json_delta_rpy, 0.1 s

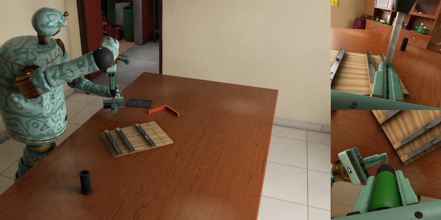R 400 40 244, 1 0 -100, 1 -100 0, 34. L 401 48 97, 9 -100 -1, -100 -9 0, 1. Base. Camera 504 -1623 937, 9 89 -45, 100 -10 1

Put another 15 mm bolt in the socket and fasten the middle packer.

{"right": {"position": {"x": 0.0, "y": 0.0, "z": 1.0}, "grip": 0.00}, "left": {"position": {"x": -0.3, "y": 0.3, "z": -0.4}, "rotation": {"roll": -0.3, "pitch": 0.1, "yaw": 0.0}, "grip": 0.15}}
